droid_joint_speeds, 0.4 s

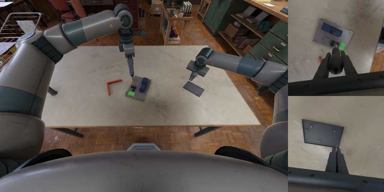R joints 76 53 -89 97 -118 79 -91, 671 -392 71, 24 -18 -95, 64 77 2, 2. L joints 88 24 -79 98 -91 100 -4, 606 76 239, 0 0 -100, -97 -23 0, 34. Torso joints 696. Base. Head -1 57. Camera 128 -2 648, 55 0 -84, -1 -100 0

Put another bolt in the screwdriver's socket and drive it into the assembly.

[-0.02, -0.02, 0.17, -0.15, 0.66, -0.04, -0.06, 0.96, 0.24, -0.36, -0.10, -0.24, 0.19, -0.04, 0.43, 0.81, -0.020, 0.000, 0.000, 0.000, 0.00, 0.00]
